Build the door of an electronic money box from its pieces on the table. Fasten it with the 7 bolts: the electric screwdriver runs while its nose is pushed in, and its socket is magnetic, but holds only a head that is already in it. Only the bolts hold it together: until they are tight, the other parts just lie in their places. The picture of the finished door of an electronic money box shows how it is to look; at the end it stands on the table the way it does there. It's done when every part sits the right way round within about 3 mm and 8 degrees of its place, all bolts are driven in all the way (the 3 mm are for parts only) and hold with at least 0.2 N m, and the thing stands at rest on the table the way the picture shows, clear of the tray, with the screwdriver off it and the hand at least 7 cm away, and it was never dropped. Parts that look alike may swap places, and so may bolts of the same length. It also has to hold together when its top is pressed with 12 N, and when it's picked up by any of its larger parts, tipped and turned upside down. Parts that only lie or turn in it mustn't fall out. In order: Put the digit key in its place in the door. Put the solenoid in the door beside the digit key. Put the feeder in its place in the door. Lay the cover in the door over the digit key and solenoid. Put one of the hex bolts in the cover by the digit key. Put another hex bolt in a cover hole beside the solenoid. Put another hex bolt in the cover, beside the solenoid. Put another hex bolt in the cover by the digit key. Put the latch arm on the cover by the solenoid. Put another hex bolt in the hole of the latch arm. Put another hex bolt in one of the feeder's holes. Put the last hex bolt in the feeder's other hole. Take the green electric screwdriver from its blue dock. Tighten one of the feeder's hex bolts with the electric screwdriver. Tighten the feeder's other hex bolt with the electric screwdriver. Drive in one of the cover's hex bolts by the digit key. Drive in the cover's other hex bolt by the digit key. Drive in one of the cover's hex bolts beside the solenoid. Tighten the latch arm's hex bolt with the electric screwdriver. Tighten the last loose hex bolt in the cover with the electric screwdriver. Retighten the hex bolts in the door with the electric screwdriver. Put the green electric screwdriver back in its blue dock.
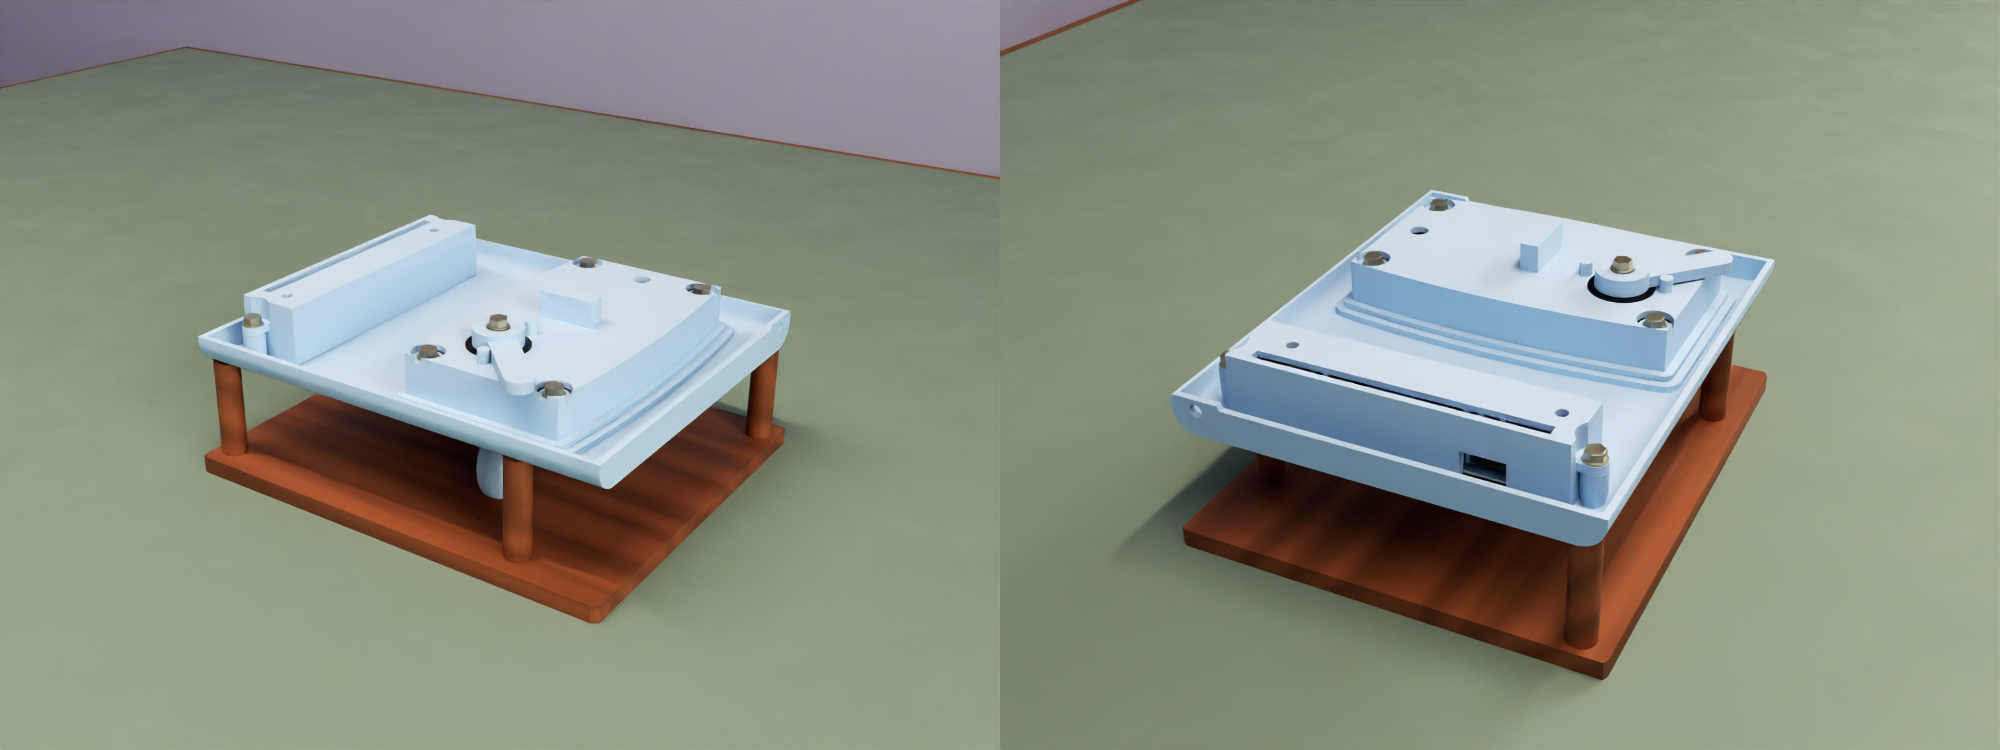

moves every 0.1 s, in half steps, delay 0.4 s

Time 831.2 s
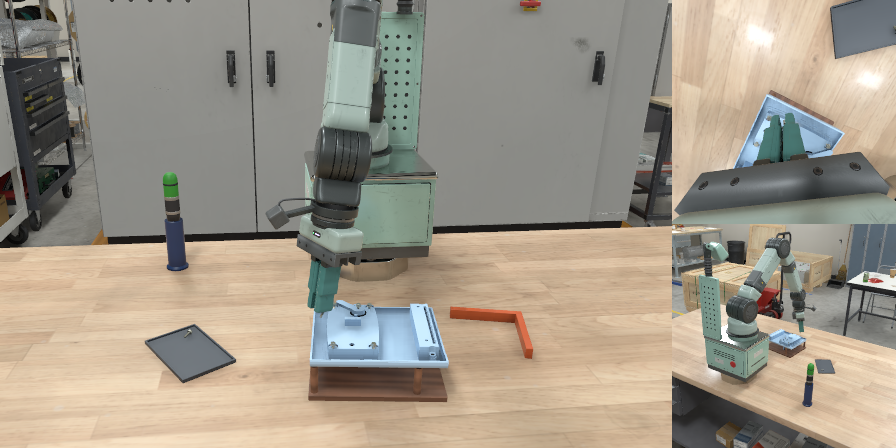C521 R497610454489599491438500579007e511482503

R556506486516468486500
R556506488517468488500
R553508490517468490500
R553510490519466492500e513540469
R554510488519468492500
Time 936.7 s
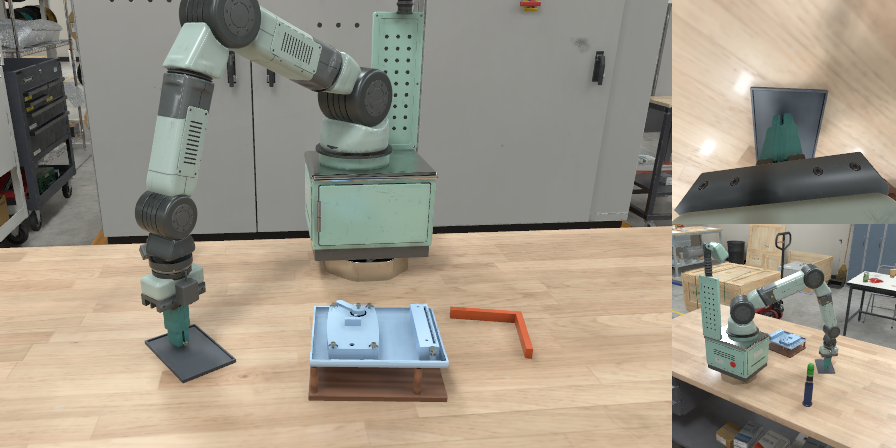C521 R435640480501600500562499578003e455508508

hold
hold
hold
hold
hold
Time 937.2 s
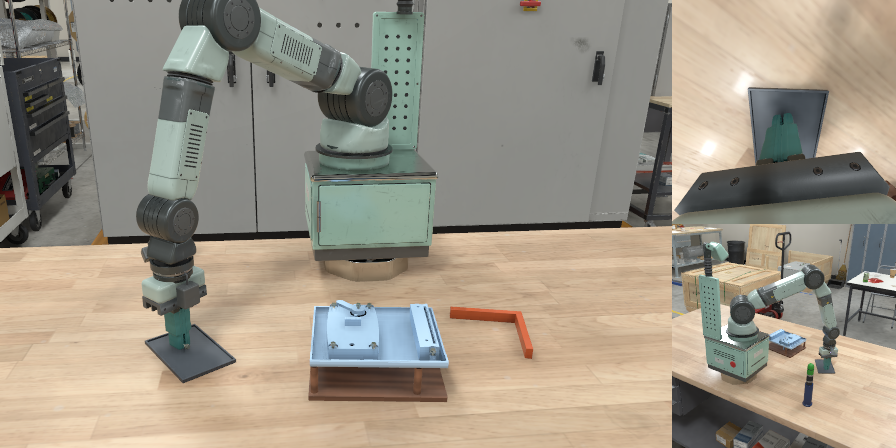C521 R435641480500600500562499578003e455508507

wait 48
R500500500500500500515
R500500500500500500507
hold
hold
hold
hold
hold
R500496500
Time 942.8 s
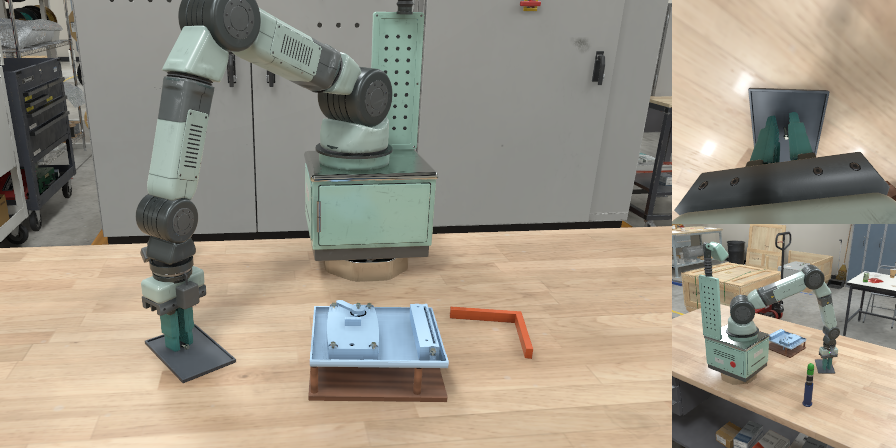C521 R435641480500600500562499578011e455508507

R500492500
R500488498502500502500
R502488498503500506505
R504486500509500511500
R504484500512500515500
R504486496518500522500
R504490496521500526503
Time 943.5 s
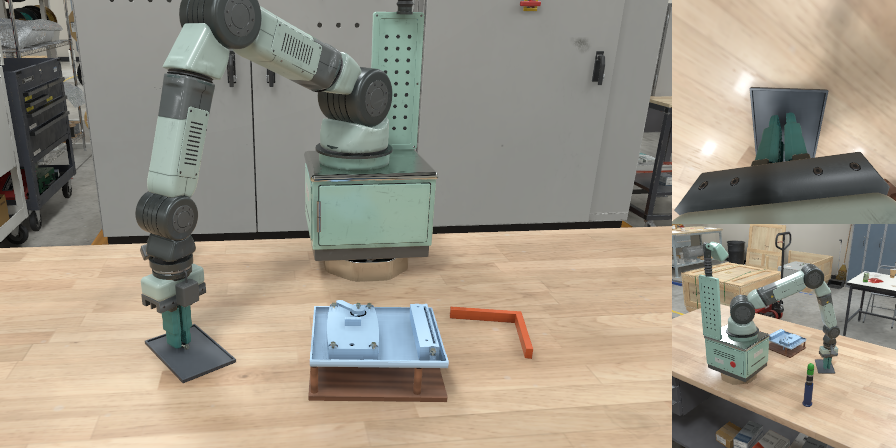C521 R435640480500600501562500578010e456507507

R505494494523500529500
R505494492525500531503e620538433
R507496493527498533500
R507494495527498533503
R506492497527500533500
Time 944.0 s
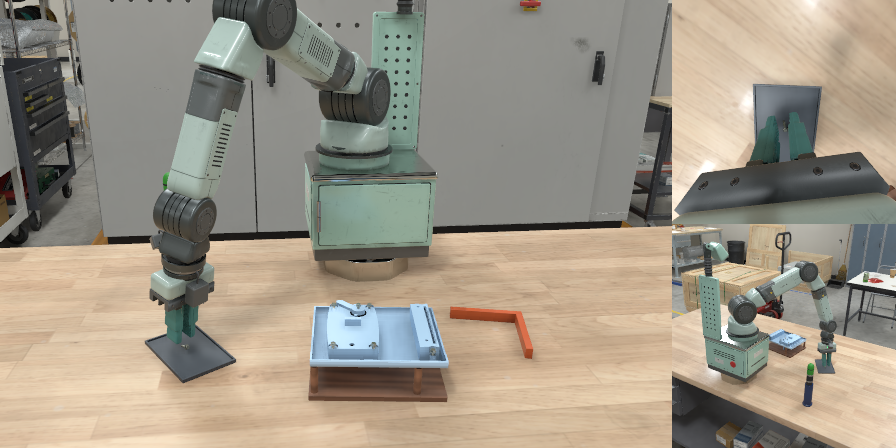C521 R436637479485598513562500578018e473506496

R507492495525500533503
R507492493525500533500
R507490493527500533503
R509492493525500533500
R509492495525500531500
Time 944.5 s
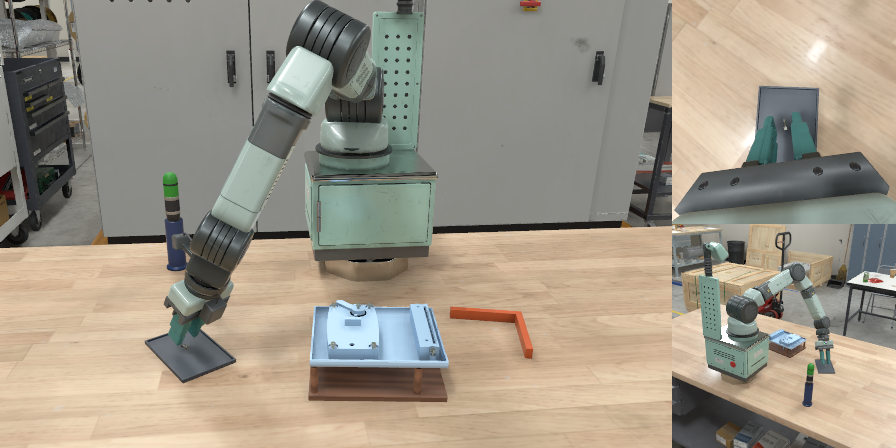C521 R437635478457583535562499578027e506521480

R507492495521500526500
R507494495518500522500
R504496496512500515500
R504498498509500511505
hold
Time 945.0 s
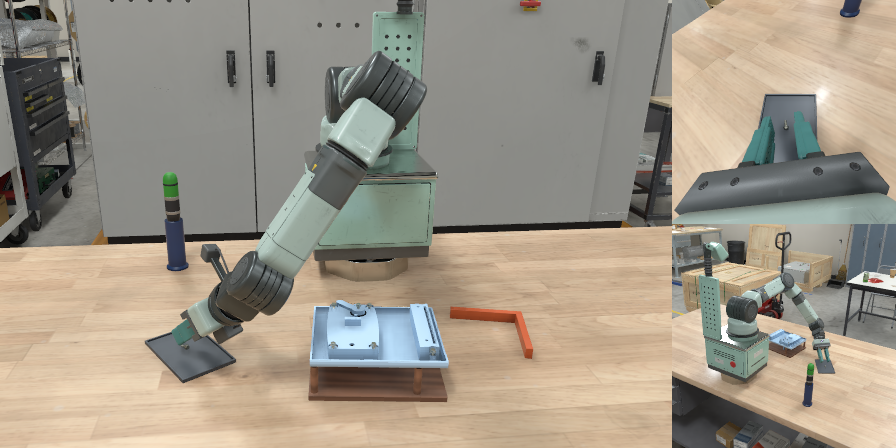C521 R439633476438561550562500578030e520535477

hold
hold
R500500500
hold
hold
